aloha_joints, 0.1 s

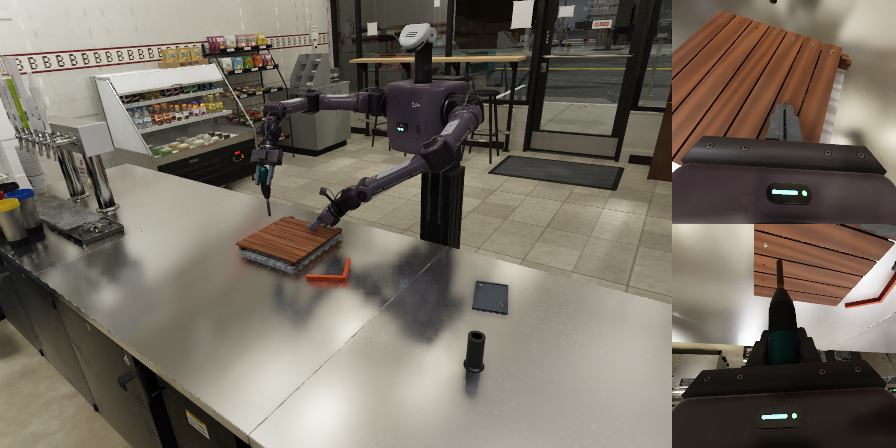R joints 95 52 -92 79 -58 4 89, 682 -260 250, 49 29 -82, -50 87 1, 36. L joints 74 16 -112 79 -8 -10 -96, 565 -141 57, 40 -68 -61, -86 -50 0, 2. Torso joints 714. Base. Camera 1479 1051 751, -60 -68 -42, -73 68 -6
[1.294, 0.274, -1.952, 1.384, -0.142, -0.167, -1.678, 0.01, 1.658, 0.900, -1.601, 1.375, -1.009, 0.068, 1.557, 0.33, 0.714, 0.000, 0.000, 0.000]

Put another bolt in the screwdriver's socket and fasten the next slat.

[1.306, 0.306, -1.948, 1.424, -0.133, -0.170, -1.681, 0.00, 1.661, 0.899, -1.574, 1.507, -1.035, -0.005, 1.668, 0.24, 0.715, 0.000, 0.000, 0.000]
